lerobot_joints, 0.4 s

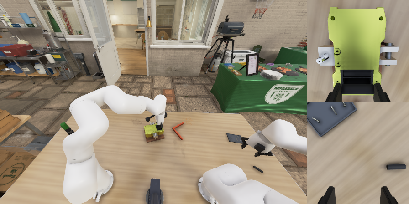R joints 19 -43 -72 145 -48 61 24, 256 -625 128, 0 0 -100, -68 -73 0, 66. L joints 62 16 -21 115 7 50 144, 440 -16 126, 0 1 -100, 96 29 0, 48. Camera -76 4 816, 75 4 -66, 5 -100 0
{"right_j1.pos": 18.7, "right_j2.pos": -43.2, "right_j3.pos": -72.2, "right_j4.pos": 145.1, "right_j5.pos": -47.6, "right_j6.pos": 61.2, "right_j7.pos": 23.5, "right_grip.pos": 74, "left_j1.pos": 62.4, "left_j2.pos": 16.3, "left_j3.pos": -21.2, "left_j4.pos": 115.1, "left_j5.pos": 7.4, "left_j6.pos": 50.0, "left_j7.pos": 143.9, "left_grip.pos": 53}

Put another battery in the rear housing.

{"right_j1.pos": 17.5, "right_j2.pos": -44.2, "right_j3.pos": -82.4, "right_j4.pos": 141.8, "right_j5.pos": -53.1, "right_j6.pos": 59.8, "right_j7.pos": 11.7, "right_grip.pos": 74, "left_j1.pos": 62.5, "left_j2.pos": 16.3, "left_j3.pos": -21.2, "left_j4.pos": 115.1, "left_j5.pos": 7.4, "left_j6.pos": 50.1, "left_j7.pos": 143.9, "left_grip.pos": 43}
